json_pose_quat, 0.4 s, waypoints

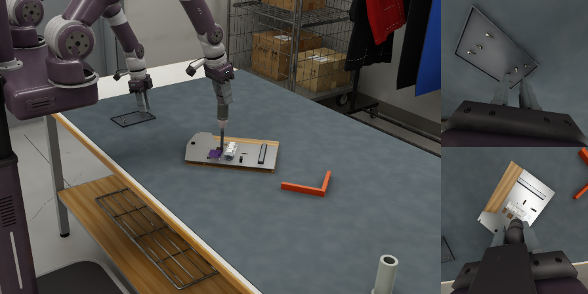R 544 -208 214, 26 -2 -97, -3 -100 1, 36. L 492 232 37, 9 -15 -99, 84 54 -1, 24. Base. Camera -430 -1482 845, 54 71 -45, 80 -59 2
{"right": {"position": [0.544, -0.208, 0.214], "rotation": [0.006, 0.991, -0.015, 0.132], "gripper": 0.036}, "left": {"position": [0.492, 0.232, 0.037], "rotation": [0.074, 0.477, 0.875, -0.044], "gripper": 0.024}, "base": [0.000, 0.000, 0.000]}

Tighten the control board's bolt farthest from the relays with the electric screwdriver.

{"right": {"position": [0.544, -0.208, 0.203], "rotation": [0.007, 0.991, -0.014, 0.133]}}
